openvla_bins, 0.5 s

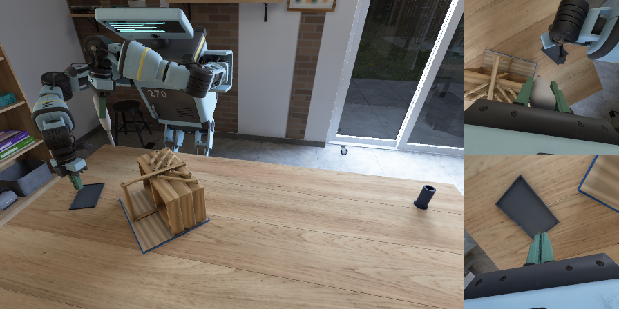R -585 119 953, 0 84 54, 95 17 -27, 2. L -448 -144 856, -20 89 40, -60 -43 67, 33. Base. Camera 1468, 0 -84 -54

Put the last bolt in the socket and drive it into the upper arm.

134 116 126 148 186 152 10 128 128 128 128 128 128 0 128 128 128
